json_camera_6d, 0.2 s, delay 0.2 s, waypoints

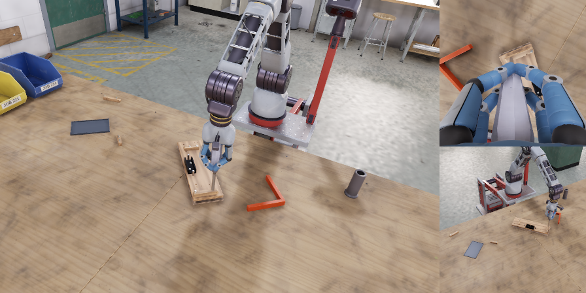R -14 49 957, -10 79 61, -99 -14 1, 0, tips 21 -2 144, 18 8 145, -18 3 145, -18 -6 144. Base. Camera 764, 9 -80 -59
{"arm": {"position": [-0.014, 0.049, 0.957], "rotation": [-0.087, 0.600, -0.795, -0.991, -0.136, 0.006], "gripper": 0.000, "thumb": [0.021, -0.002, 0.144], "index": [0.018, 0.008, 0.145], "middle": [-0.018, 0.003, 0.145], "ring": [-0.018, -0.006, 0.144]}, "base": [0.000, 0.000, 0.000]}

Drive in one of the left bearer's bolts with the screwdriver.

{"arm": {"position": [-0.014, 0.051, 0.959], "rotation": [-0.087, 0.599, -0.796, -0.991, -0.136, 0.006], "gripper": 0.000, "thumb": [0.018, 0.020, 0.129], "index": [0.018, -0.027, 0.121], "middle": [-0.018, -0.030, 0.119], "ring": [-0.018, 0.027, 0.121]}, "base": [0.000, 0.001, 0.000]}
